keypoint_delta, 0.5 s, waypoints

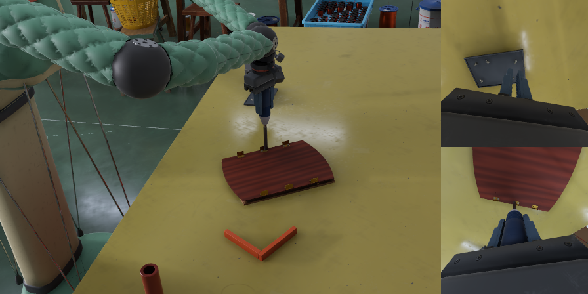R 68 719 1334, 0 100 3, -76 2 -66, 36. L 73 832 1691, -1 100 0, -65 -1 -76, 10. Camera 1655, -5 54 84, 100 9 0

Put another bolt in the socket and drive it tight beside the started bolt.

R499503500474500477528499524
